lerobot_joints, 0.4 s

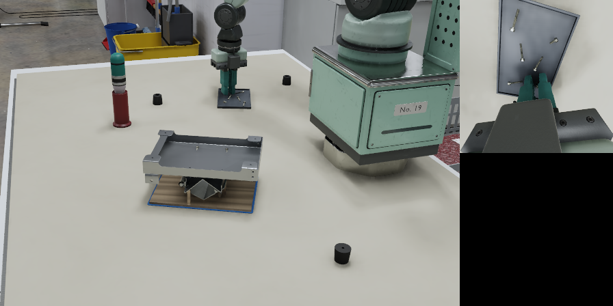R joints 77 60 14 101 -32 23 -136, 189 -471 19, 1 0 -100, 100 10 1, 12. Camera 674 1009 591, -28 -85 -45, -95 31 2
{"j1.pos": 77.3, "j2.pos": 60.4, "j3.pos": 13.9, "j4.pos": 101.0, "j5.pos": -32.4, "j6.pos": 22.7, "j7.pos": -135.7, "grip.pos": 13}

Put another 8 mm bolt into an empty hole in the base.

{"j1.pos": 77.2, "j2.pos": 60.7, "j3.pos": 13.7, "j4.pos": 100.8, "j5.pos": -32.5, "j6.pos": 22.5, "j7.pos": -135.6, "grip.pos": 13}
